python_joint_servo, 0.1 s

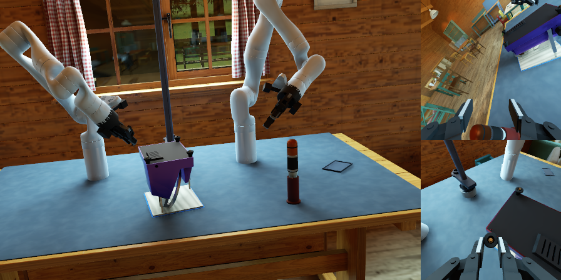R joints -31 41 -59 100 -5 72 113, 353 -144 233, -46 47 -75, 70 72 2, 23. L joints -44 20 5 127 -68 73 12, 446 356 275, 57 -68 -46, -75 -20 -63, 60. Camera 1786 22 599, -96 8 -27, 11 99 -8
right.servo_j([-0.545, 0.719, -1.031, 1.748, -0.080, 1.249, 1.974])
right.gripper.move(0.023)
left.servo_j([-0.772, 0.344, 0.094, 2.224, -1.194, 1.273, 0.201])
left.gripper.move(0.060)

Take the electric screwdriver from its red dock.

right.gripper.move(0.000)
left.servo_j([-0.771, 0.347, 0.137, 2.248, -1.227, 1.218, -0.002])
left.gripper.move(0.065)
